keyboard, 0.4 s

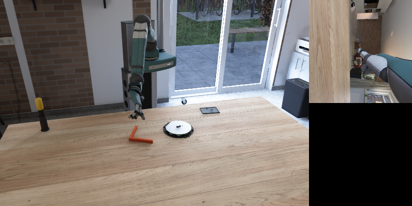R -139 621 1087, -53 65 -54, 54 -24 -81, 0, tips 65 96 79, 23 80 105, 5 84 111. Base. Camera 803, 0 45 90, 100 1 0

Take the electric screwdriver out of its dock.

> a93 r3 w9 k1 e5 j5
